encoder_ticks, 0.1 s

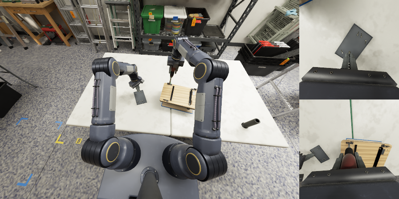R joints -14 61 -5 44 -15 80 15, 645 -115 252, 0 1 -100, -1 -100 -1, 35. L joints -5 65 -11 67 -2 55 53, 578 161 72, -11 -15 -98, -79 62 -1, 2. Torso joints 559. Base. Camera 42 7 798, 52 5 -85, 10 -100 0
1889,2738,1988,2547,1873,2962,2216,35,1996,2784,1920,2807,2028,2676,2652,2,559,0,0,2048

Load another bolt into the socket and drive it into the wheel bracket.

1892,2742,1989,2547,1875,2961,2216,0,2056,2754,1986,2790,2117,2794,2646,0,559,0,0,2048
